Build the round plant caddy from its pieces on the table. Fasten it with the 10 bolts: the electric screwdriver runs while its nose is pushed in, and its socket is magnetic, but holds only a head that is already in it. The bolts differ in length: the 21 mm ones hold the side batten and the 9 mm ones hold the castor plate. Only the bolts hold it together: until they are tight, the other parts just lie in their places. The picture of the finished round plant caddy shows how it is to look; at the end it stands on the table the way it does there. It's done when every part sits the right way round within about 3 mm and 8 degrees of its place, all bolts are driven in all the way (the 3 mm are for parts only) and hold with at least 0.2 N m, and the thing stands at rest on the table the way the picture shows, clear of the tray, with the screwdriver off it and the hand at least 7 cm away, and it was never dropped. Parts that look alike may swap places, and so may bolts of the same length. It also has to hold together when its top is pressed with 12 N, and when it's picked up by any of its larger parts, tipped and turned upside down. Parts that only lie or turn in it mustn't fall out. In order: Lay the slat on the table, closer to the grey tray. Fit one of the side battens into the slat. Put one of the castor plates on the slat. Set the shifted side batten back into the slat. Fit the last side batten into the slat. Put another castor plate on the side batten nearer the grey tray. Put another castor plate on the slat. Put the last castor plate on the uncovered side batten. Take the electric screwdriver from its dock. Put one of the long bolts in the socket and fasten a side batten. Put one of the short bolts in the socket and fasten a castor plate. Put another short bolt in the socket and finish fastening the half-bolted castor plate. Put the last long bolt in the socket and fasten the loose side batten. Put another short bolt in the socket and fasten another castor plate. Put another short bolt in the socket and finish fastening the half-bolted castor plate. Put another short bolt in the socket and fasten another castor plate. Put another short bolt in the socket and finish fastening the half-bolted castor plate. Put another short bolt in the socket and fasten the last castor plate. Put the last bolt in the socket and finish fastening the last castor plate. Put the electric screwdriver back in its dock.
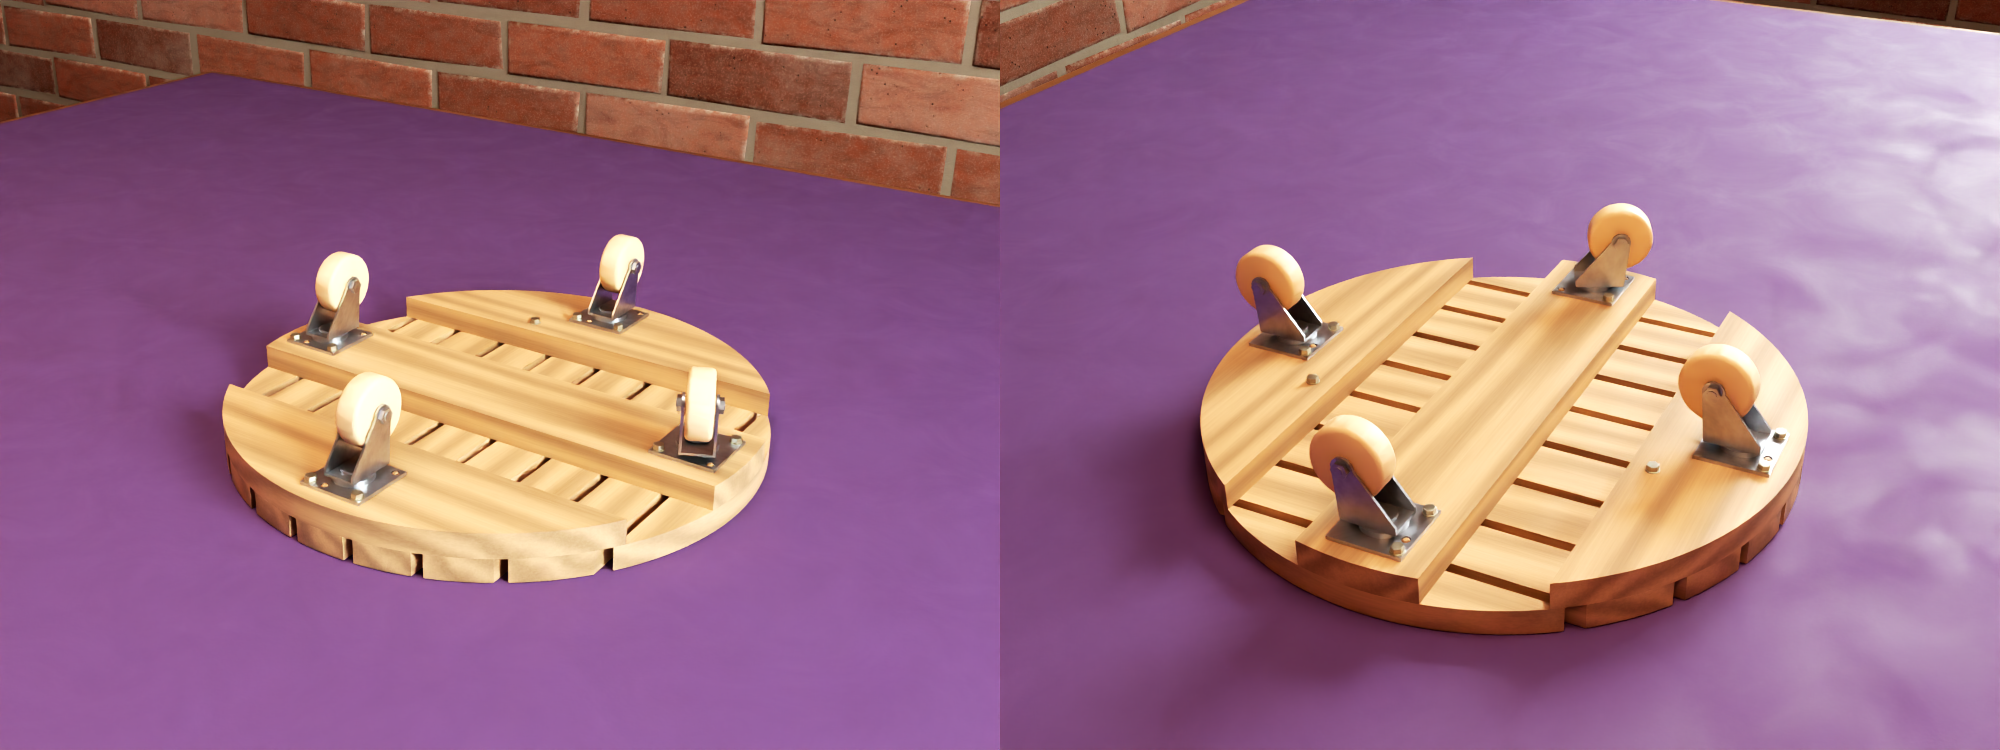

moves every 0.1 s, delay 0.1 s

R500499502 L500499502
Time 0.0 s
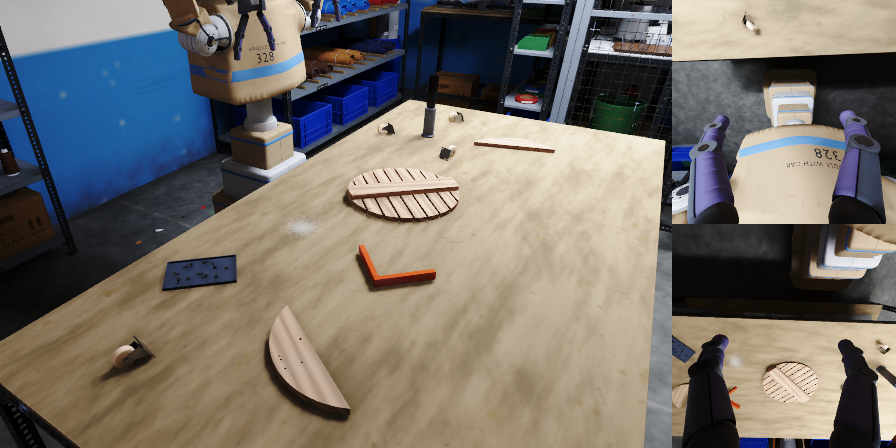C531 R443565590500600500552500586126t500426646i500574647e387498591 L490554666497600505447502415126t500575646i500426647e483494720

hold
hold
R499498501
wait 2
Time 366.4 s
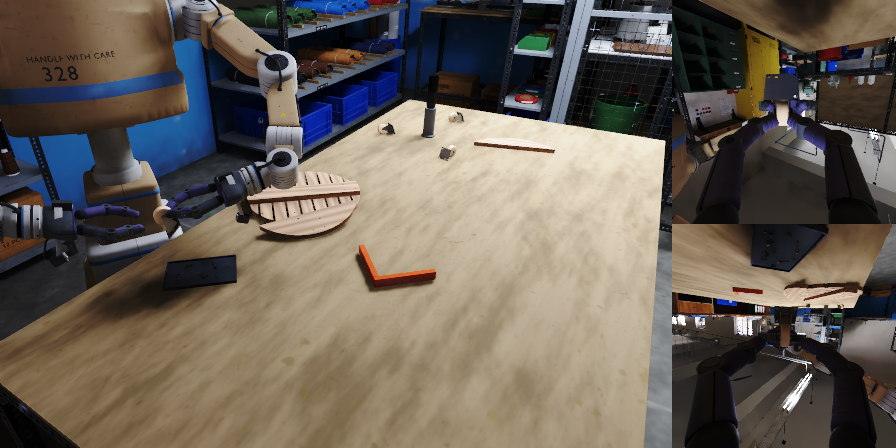C531 R405613444586526545453501588042t500470646i500529647e300565447 L419611453410513460541501409007t500511645i500487646e463567537

R507501506
R509502508500501499500
R511504509501502499500
R513504509
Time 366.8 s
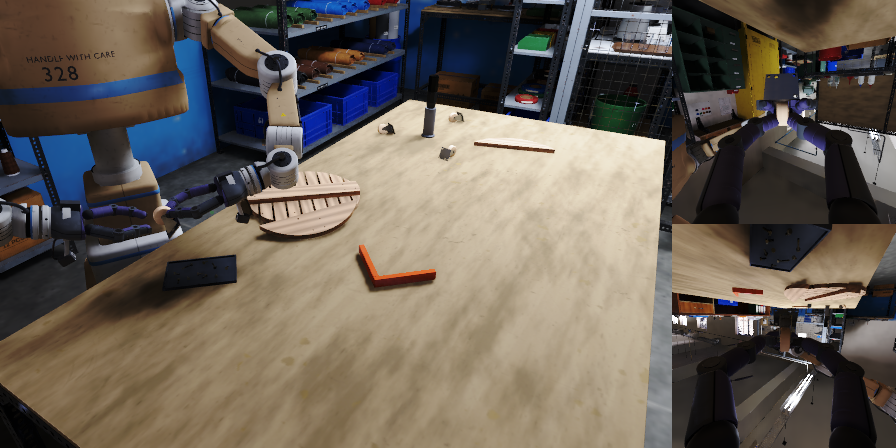C531 R408614446586525544454501589042t500470646i500529647e302566448 L419611453410513460541501409007t500511645i500487646e463567537

R513503508500501500500
R511503508500501500500
R509502506
R506500505
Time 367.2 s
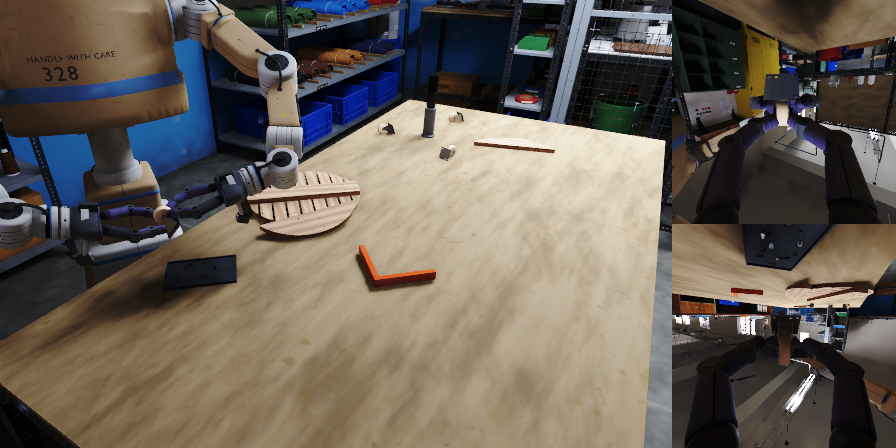C531 R414616449587524543456500590042t500470646i500529647e307569450 L419611453410513460541501409007t500511645i500487646e463567537

R504499504
R502499503
hold
hold
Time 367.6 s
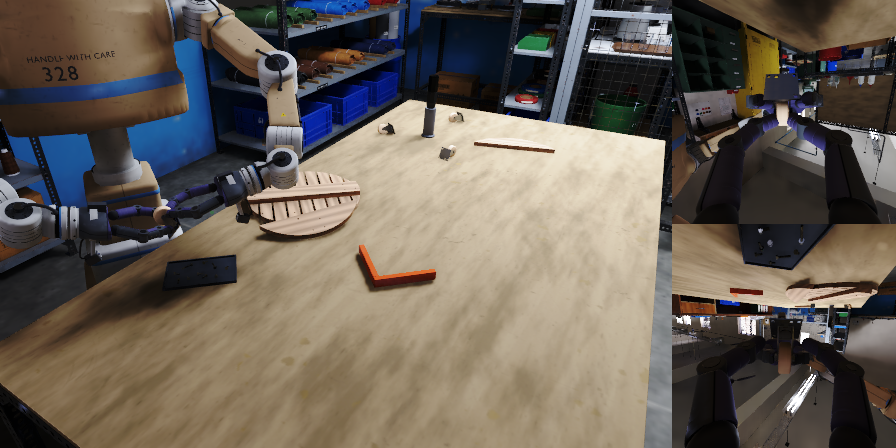C531 R416617451587524543456500590042t500470646i500529647e309570451 L419611453410513460541501409007t500511645i500487646e463567537

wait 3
Rt500505500i500495500
hold
Rt500505500i500494500
Rt500505500i500495500
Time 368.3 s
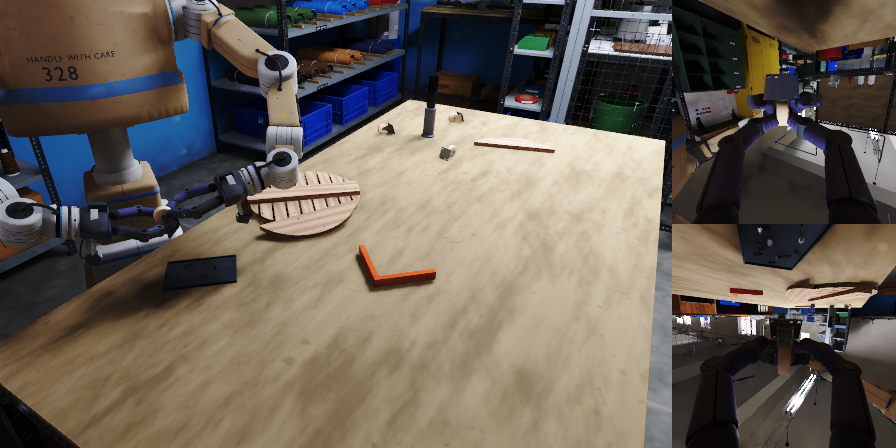C531 R416617451587524542456500590034t500475646i500525647e309570451 L419611453410513460541501409007t500511645i500487646e463567537

Rt500505500i500495500
Rt500505500i500495500
Rt500505500i500495500
Rt500505500i500494500
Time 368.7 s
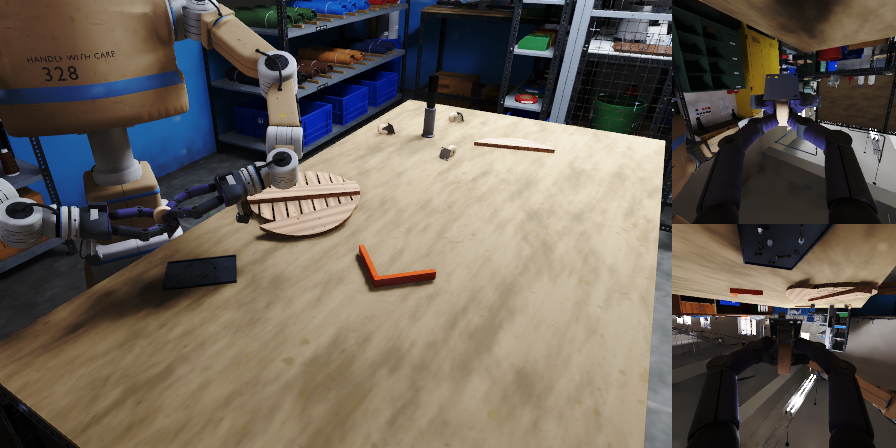C531 R416617451587524542456500590022t500481646i500519647e309570451 L419611453410513460541501409007t500511645i500487646e463567537

Rt500505500i500494500
Rt500502500i500499499
Rt500506498i500489496
Rt500514493i500477489
